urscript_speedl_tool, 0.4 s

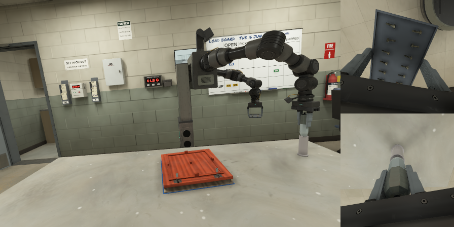R 687 253 820, 0 100 -1, -17 1 99, 34. L 759 325 1451, 0 100 0, -88 0 47, 96. Base. Camera 428, -1 16 99, 100 9 0

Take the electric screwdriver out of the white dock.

speedl(in_tool([0.001, -0.002, -0.070, 0.00, 0.00, 0.00]), a=5) # right
rq_move(199) # right
speedl(in_tool([0.000, 0.000, 0.000, 0.00, 0.00, 0.00]), a=5) # left
rq_move(56) # left
set_base([0.000, 0.000, 0.000])
